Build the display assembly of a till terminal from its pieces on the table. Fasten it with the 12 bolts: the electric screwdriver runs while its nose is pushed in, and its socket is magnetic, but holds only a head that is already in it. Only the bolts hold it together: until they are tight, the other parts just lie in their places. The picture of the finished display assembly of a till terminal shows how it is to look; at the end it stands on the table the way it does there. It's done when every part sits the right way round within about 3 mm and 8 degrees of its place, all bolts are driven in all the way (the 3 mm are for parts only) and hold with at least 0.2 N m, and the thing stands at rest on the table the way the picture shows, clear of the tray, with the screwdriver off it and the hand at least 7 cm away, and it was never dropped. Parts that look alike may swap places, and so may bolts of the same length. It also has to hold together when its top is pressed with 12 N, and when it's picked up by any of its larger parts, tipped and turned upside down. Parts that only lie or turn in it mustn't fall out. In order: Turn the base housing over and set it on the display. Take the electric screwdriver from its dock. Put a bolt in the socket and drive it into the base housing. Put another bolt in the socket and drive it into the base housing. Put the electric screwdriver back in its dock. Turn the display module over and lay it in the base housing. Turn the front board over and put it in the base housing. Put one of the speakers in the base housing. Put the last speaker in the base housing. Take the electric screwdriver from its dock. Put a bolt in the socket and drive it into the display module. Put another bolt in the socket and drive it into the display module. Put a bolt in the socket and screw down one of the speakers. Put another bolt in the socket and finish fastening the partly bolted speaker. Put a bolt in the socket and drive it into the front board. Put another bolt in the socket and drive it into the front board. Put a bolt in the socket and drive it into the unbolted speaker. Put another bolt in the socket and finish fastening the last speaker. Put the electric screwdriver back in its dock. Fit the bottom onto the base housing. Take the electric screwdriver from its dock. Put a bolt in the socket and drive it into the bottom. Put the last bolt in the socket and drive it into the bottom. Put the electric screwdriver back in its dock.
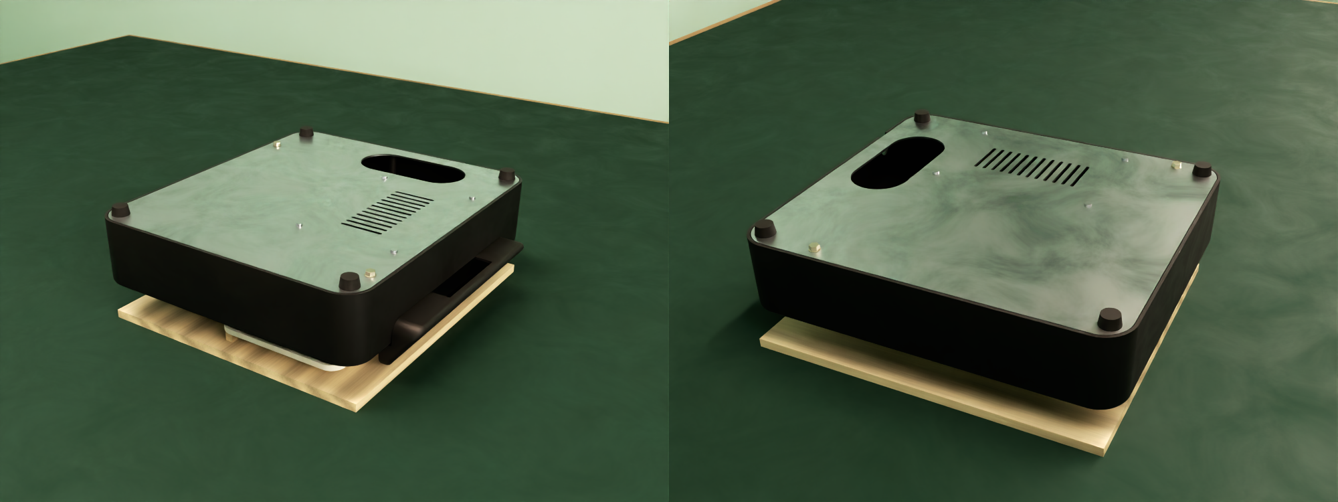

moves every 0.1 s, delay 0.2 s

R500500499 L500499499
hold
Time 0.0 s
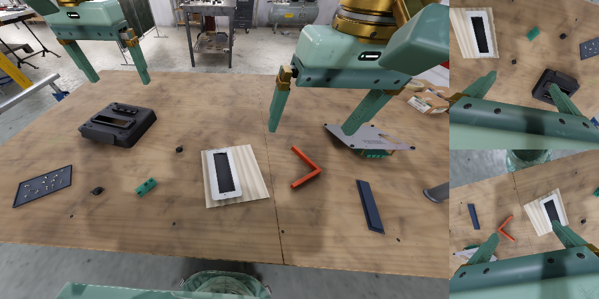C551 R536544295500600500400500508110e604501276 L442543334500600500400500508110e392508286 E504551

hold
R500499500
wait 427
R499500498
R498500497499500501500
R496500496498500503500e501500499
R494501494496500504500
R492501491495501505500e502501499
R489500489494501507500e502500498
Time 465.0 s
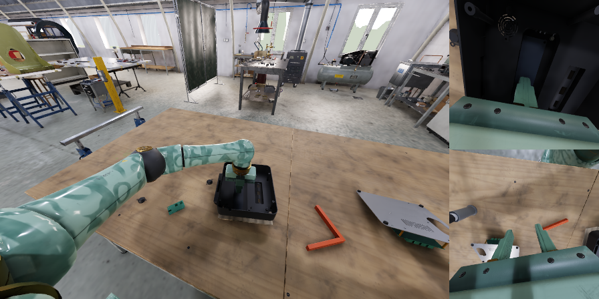C537 R614586270500600500400500505046e634547202 L516633349499600500599501486000e450569323 E522538

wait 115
L500498500
L500494500
L500484499
L500475498500500499514
L498466499500500499506
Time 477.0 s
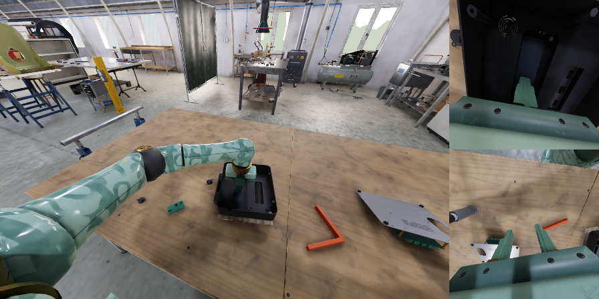C537 R614586270500600500400500504046e634547202 L516632349499600500599501486000e449568323 E522538

L495461501500501500503
L487465500500506501500
L477474497499510501504
L464486493499515500500
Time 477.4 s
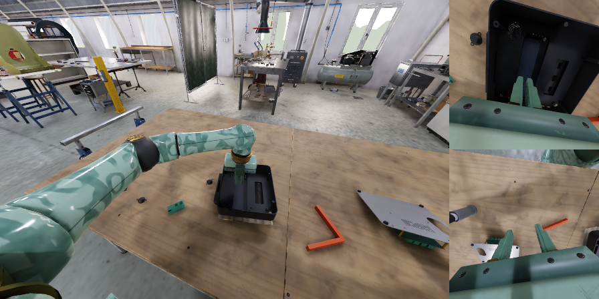C537 R614586270500600500400500504046e634547202 L515617349500600501599500484007e447561325 E522538

L454495491499519500500
L448500491500521500500
L447502492500522500500
L447503492499523501500
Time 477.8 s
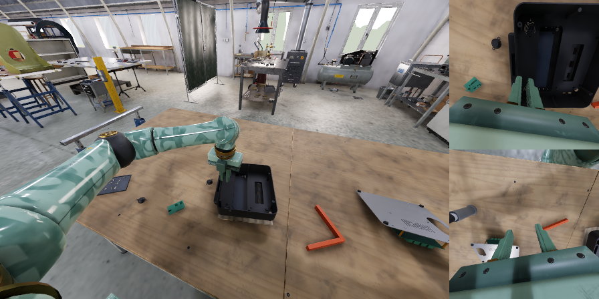C537 R614586270500600500400500504046e634547202 L499612346500600500592500462011e432558325 E522538

L447504491499523501504
L447505490499523500500
L448505489500522500497
L453504489500520500500
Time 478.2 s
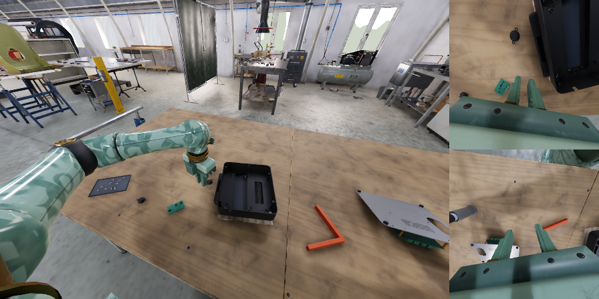C537 R614586270499600500400499504046e634547202 L477614343500600500575500434015e411560318 E522538

L460503489499517501500
R500500500 L472503492499512501500
L483503496500508501500
L492502498500504500500
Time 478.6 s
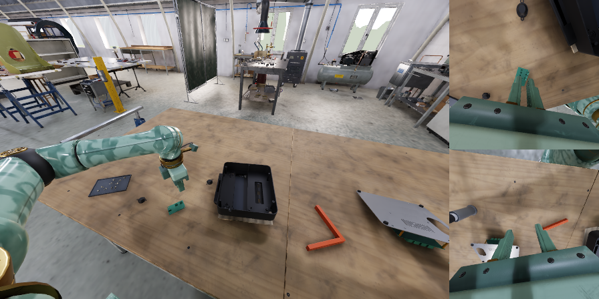C537 R614586270500600500400500504046e634547202 L458615339500600500554500416012e394558308 E522538

hold
hold
hold
hold
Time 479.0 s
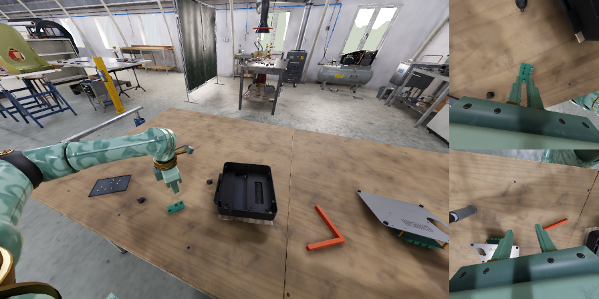C537 R614586270500600500400500505046e634547202 L455616338500600500550500413012e391557305 E522538

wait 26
L498504498
L497510497
L496519496
L495526496500500501500
L495531497
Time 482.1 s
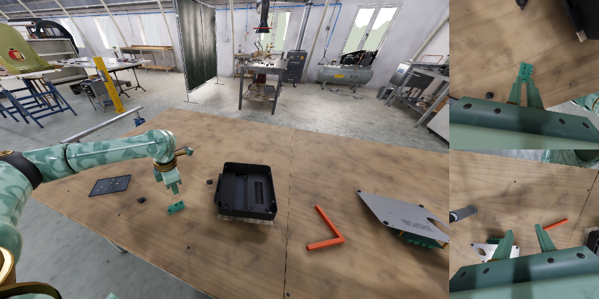C537 R614586270500600500400500504046e634547202 L455618337500600500550500413012e390558304 E522538

L497533497
L498528498
L499520499
L499511500
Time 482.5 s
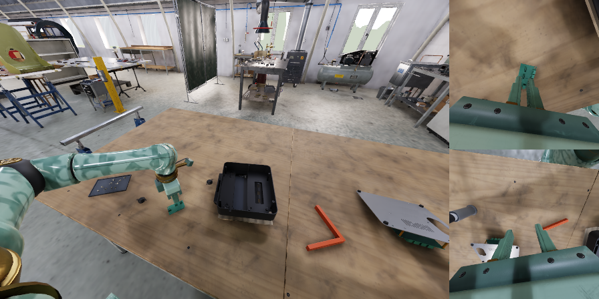C537 R614586270500600500400500504046e634547202 L453631336499600500550500413012e390563303 E522538

L499506499
hold
hold
hold
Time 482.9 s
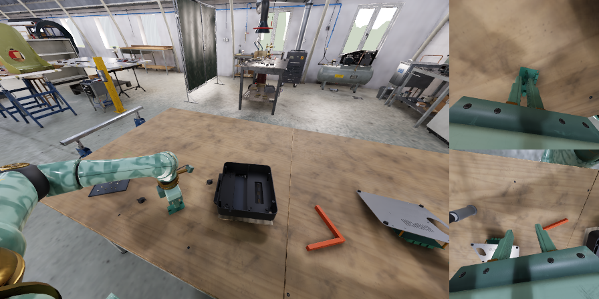C537 R614586270500600500400500504046e634547202 L452637336499600500550500413012e391565302 E522538

L500500500
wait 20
L500499499500500500488
hold
hold
L500500500
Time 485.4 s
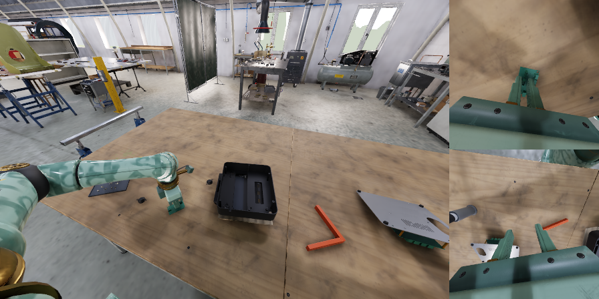C537 R614586270500600500400500504046e634547202 L452637336499600500550500413011e391565302 E522538

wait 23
R499499500500500501510 L499498500
R496498501501502503500 L499495500
R492496503501506506511 L499489499
R487494507502511511500 L499479498
